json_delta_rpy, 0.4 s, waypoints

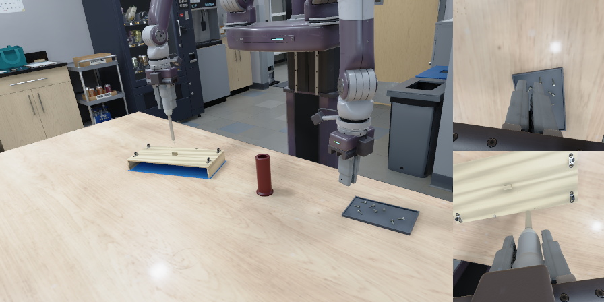R 435 -189 202, 0 1 -100, 43 -90 -1, 35. L 367 444 90, -2 -7 -100, -99 16 1, 8. Base. Camera 1031 804 487, -59 -70 -39, -73 67 -10

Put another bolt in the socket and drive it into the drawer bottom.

{"right": {"position": {"x": -1.0, "y": 0.4, "z": 0.5}, "grip": 0.00}, "left": {"position": {"x": -0.4, "y": 43.9, "z": -32.0}, "rotation": {"roll": 3.5, "pitch": -1.1, "yaw": -0.9}, "grip": 0.10}, "base": {"forward": 0.0, "left": 0.1, "turn_left": 0.0}}
